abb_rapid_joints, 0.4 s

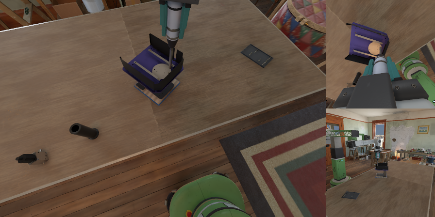R joints 49 99 -78 123 104 -95 108, 776 44 295, 0 1 -100, -52 -85 -1, 36. Torso joints 375. Base. Head -20 68. Camera 495 176 510, 34 -13 -93, -34 -94 0
MoveAbsJ [48.6,98.7,-77.7,123.1,104.0,-95.2,107.6], vmax, fine, tool0;
g_MoveTo 35.8;
Set_torso [374.6];
Set_base [0.0,0.0,0.0];
Set_head [-20.1,68.5];

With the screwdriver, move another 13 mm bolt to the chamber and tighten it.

MoveAbsJ [49.4,98.5,-77.5,120.2,103.6,-96.2,104.0], vmax, fine, tool0;
g_MoveTo 0.5;
Set_head [-20.2,68.4];
